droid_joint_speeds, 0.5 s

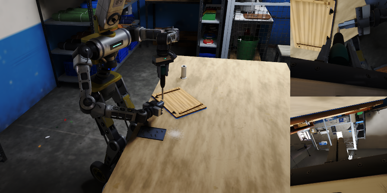R joints 38 34 -63 78 -37 51 -102, 442 -9 75, 0 99 -13, -100 0 -1, 2. L joints 94 13 -78 85 93 -103 -134, 442 4 261, 0 0 -100, -47 -88 0, 36. Torso joints 388. Base. Camera 1139 -1091 888, -52 69 -51, 81 59 -4

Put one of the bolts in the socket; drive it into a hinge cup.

[0.00, 0.00, 0.00, 0.00, 0.00, 0.00, 0.00, 1.00, -0.02, -0.02, -0.01, -0.02, -0.02, 0.02, -0.01, 0.77, 0.000, 0.000, 0.000, 0.000]
